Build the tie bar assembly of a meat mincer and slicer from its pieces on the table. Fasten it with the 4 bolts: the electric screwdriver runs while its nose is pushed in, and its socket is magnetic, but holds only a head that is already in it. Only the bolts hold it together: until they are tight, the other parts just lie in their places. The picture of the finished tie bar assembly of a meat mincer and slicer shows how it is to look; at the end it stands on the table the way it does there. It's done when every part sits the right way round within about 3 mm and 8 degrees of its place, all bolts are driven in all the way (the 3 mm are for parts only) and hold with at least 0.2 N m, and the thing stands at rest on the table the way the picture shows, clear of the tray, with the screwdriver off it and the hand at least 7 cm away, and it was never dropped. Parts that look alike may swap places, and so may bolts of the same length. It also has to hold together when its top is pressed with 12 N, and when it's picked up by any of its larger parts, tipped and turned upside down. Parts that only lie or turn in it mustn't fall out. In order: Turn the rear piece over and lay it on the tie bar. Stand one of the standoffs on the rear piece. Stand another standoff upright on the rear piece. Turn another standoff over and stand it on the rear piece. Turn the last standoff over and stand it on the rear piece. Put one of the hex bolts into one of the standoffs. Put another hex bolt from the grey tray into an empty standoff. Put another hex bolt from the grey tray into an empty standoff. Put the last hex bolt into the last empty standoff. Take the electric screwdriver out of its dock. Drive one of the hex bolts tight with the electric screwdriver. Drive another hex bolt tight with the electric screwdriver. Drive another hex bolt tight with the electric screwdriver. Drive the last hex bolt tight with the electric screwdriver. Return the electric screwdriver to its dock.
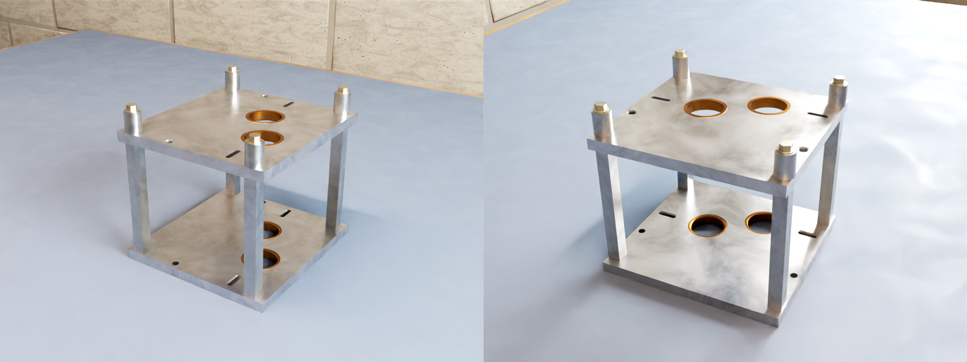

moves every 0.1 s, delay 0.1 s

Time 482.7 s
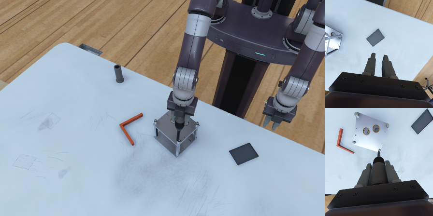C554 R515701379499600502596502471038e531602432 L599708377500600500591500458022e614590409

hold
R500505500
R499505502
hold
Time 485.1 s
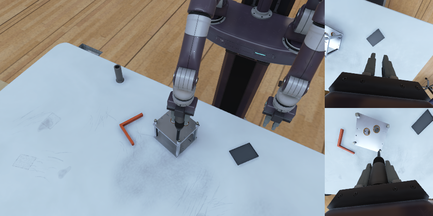C554 R515701379500600502596501471038e531603432 L599707377500600500591500458022e614590409

hold
hold
R499506505
hold
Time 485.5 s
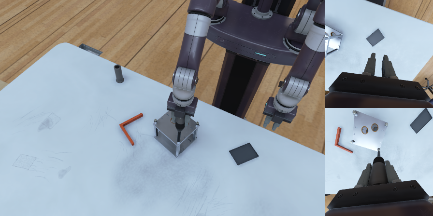C554 R514702378498600500596502471038e532602432 L599708377500600500591500458022e614590409

hold
R504503504
R505504502
R504505499499500496500
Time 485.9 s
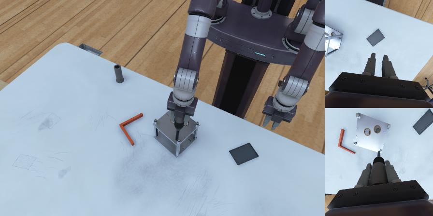C554 R515702380499600503596502471038e532603431 L599707377500600500591500458022e614590409

R502506498
R499502498
hold
hold
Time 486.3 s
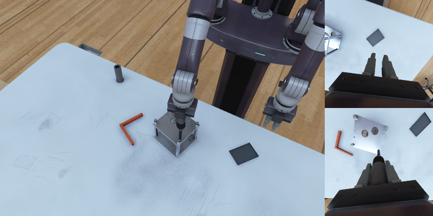C554 R516704379502600503596499471038e531604431 L599708377500600500591500458022e614590409

hold
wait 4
R499501500
R499503500
R499504499
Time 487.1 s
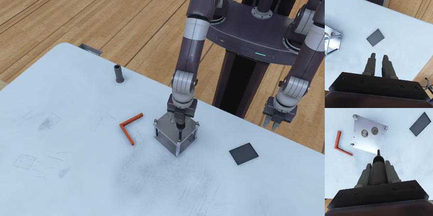C554 R516704379502600503596499471038e531604431 L599707377500600500591500458022e614590409

hold
R498503500
R498501499
hold
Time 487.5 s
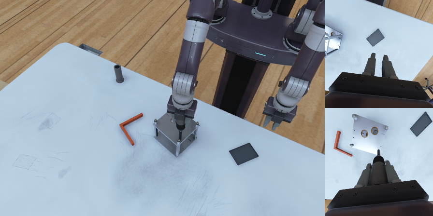C554 R516706379502600503596499471038e531606430 L599708377500600500591500458022e614590409

hold
hold
hold
Re501502503
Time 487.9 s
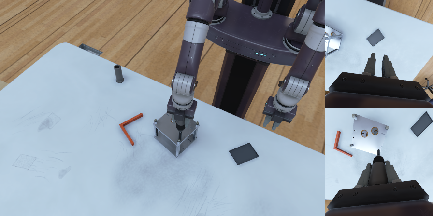C554 R516707379502600503596499471038e530606430 L599707377500600500591500458022e614590409

Le500501499
hold
R499494499
R499495499
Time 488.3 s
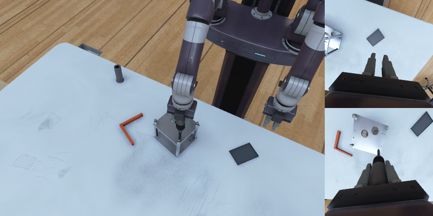C554 R515706379502600503596499471038e531606430 L599707377500600500591500458022e614589409

R499490499
R499486499
R500483499
R501483500
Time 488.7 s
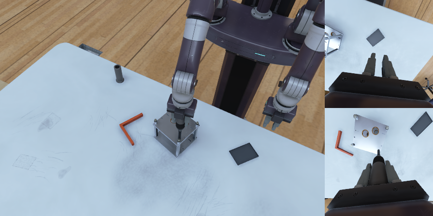C554 R515704379501600503596500471038e531604431 L599708377500600500591500458022e614590409

R501483500
R501485501
R500488501
R500491501
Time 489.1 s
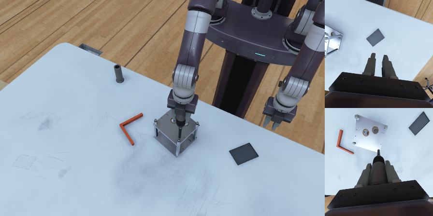C554 R515697379501600501596500471038e532600434 L599708377500600500591500458022e614590409

hold
hold
hold
hold
hold
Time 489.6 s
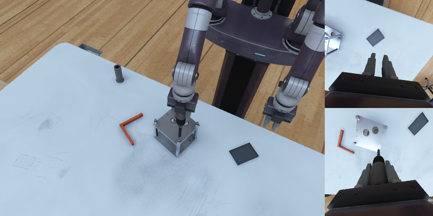C554 R515696379501600501596500471038e532599434 L599708377500600500591500458022e614590409

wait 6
R500495501
R500493500
R499492499
R499493499
R499495499
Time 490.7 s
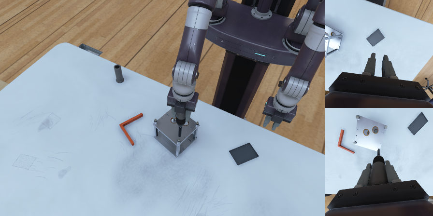C554 R515694378501600501596500471038e532599434 L599708377500600500591500458022e614590409

R499497500
hold
R500498501
hold
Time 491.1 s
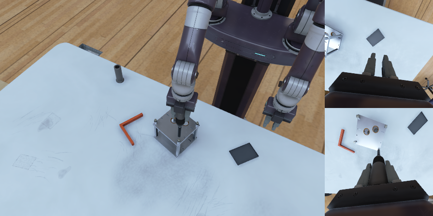C554 R514694377501600501596500471038e532599434 L599708377500600500591500458022e614590409

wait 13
R501497502499500500500
R501497502498500501500
R501497502
R502496503499500500500
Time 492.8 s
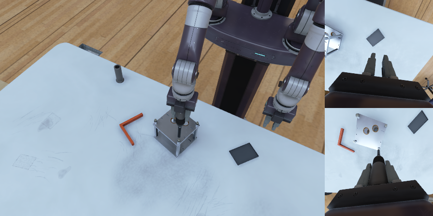C554 R515694378500600499596500471038e532598435 L599708377500600500591500458022e614590409

R501496503498500500500
hold
R501497502
hold
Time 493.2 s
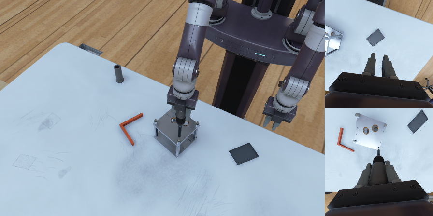C554 R515693378500600498596499471038e532597436 L599708377500600500591500458022e614590409

hold
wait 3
R500499502
R500502502
R500504501
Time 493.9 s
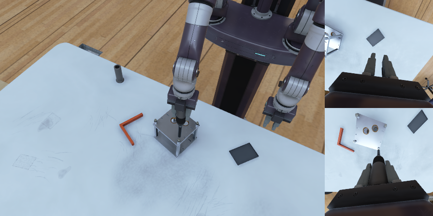C554 R515693378500600498596499471038e532597436 L599708377500600500591500458022e614590409

R500505501
R500505501
R501505502
R501504502
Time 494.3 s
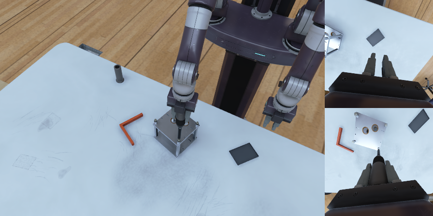C554 R515697378500600498596499471038e532599434 L599708377500600500591500458022e614590409

R501504502
R500505501
R500505501
R500505501
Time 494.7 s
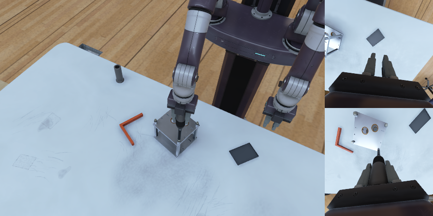C554 R515699378500600498596499471038e532600434 L599708377500600500591500458022e614590409

R500504502
R501506502
R501505501
R500504501500500500500
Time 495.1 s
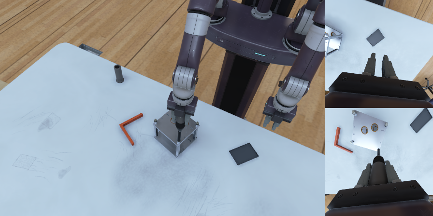C554 R515702378500600497596500471038e531602433 L599708377500600500591500458022e614590409

R500504502
hold
R500504501
hold
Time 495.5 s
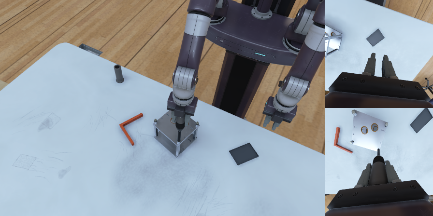C554 R515702378500600497596499471038e531602433 L599708377500600500591500458022e614590409

R500504502
R500504502
hold
R500505501
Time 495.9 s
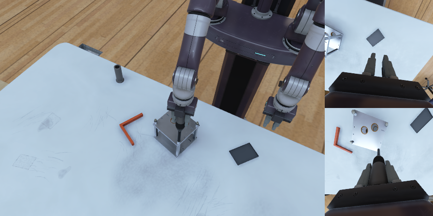C554 R515703378500600497596499471038e531602432 L599708377500600500591500458022e614590409

hold
hold
hold
hold
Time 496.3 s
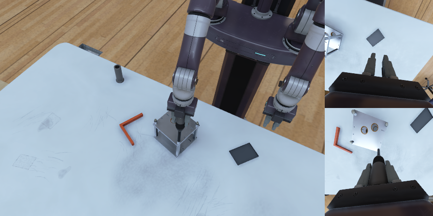C554 R515703378500600498596500471038e531603432 L599708377500600500591500458022e614590409

R500505502
hold
hold
hold
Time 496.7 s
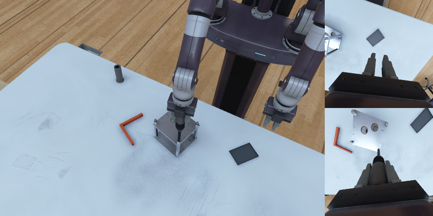C554 R515703378500600497596499471038e531603432 L599708377500600500591500458022e614590409

hold
R500505501
hold
hold
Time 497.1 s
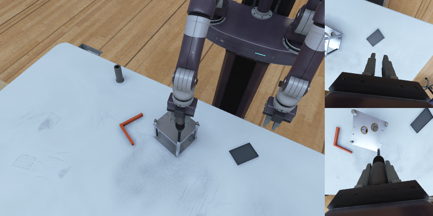C554 R515703378500600498596499471038e531603432 L599708377500600500591500458022e614590409

hold
R500505502
hold
hold
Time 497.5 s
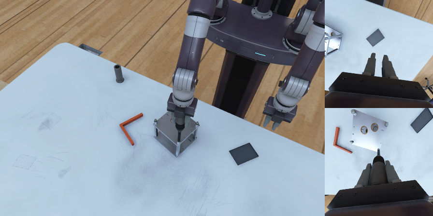C554 R515704378500600497596499471038e531603432 L599708377500600500591500458022e614590409

hold
R500505502
hold
hold
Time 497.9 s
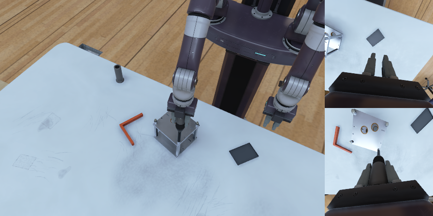C554 R515704378500600497596499471038e531603432 L599707377500600500591500458022e614590409

R500505501
hold
R500506502
hold
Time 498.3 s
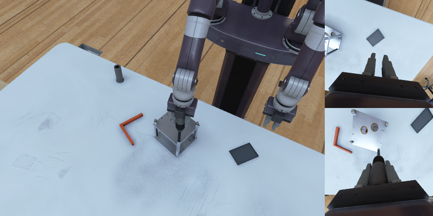C554 R515704378500600498596500471038e531603432 L599708377500600500591500458022e614590409

R500505502
hold
hold
hold
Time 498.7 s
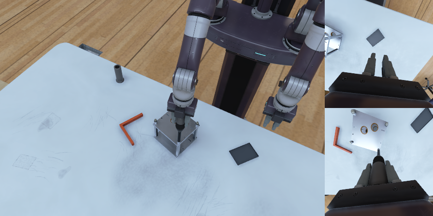C554 R515704378500600497596499471038e531603432 L599708377500600500591500458022e614590409

hold
hold
hold
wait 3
Re501507501
